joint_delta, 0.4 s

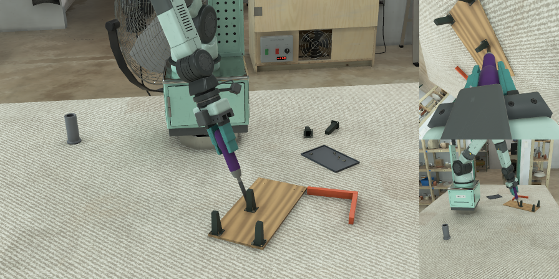R joints 28 39 34 132 35 -2 9, 411 43 157, 28 31 -91, -69 -59 -41, 35. Camera 1819 -7 840, -91 1 -42, 3 100 -4

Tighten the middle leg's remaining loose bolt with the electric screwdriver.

R516480515510501511504490
